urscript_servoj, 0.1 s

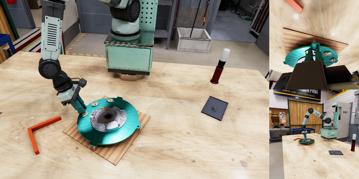R joints 26 55 -1 105 33 36 29, 412 -160 63, -2 37 -93, -100 -8 0, 12. Camera 916 107 600, -78 -6 -62, -11 99 3
servoj([0.4619, 0.9553, -0.0134, 1.8301, 0.5843, 0.6343, 0.5015])
rq_move(222)

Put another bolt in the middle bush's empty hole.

servoj([0.4589, 0.9450, -0.0149, 1.8356, 0.5835, 0.6385, 0.5054])
